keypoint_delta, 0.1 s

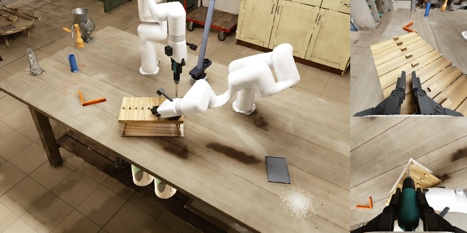R 11 828 1319, 0 100 -1, 52 -1 -85, 31. L -85 986 1189, -75 49 45, 51 0 86, 12. Camera 1126, 0 65 76, 100 0 0

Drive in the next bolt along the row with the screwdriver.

R500506500515499476483500529 L501504500503501504498502497
